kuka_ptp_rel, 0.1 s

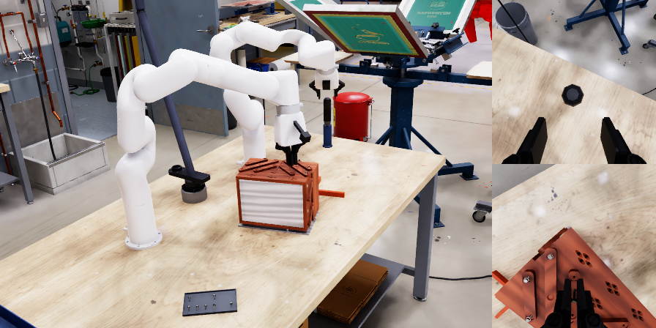R joints 28 8 17 103 -11 69 75, 453 10 257, 10 -9 -99, -45 -89 3, 6. L joints -31 -29 -19 142 -43 61 -93, 219 688 270, -22 45 -87, 90 44 0, 62. Camera 1299 -1315 907, -57 73 -39, 80 59 -7

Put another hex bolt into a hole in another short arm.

R: PTP_REL {A1 -0.07, A2 0.07, A3 -0.06, A4 0.29, A5 -0.04, A6 -0.36, A7 -0.05}
R: GRIP(0.4)
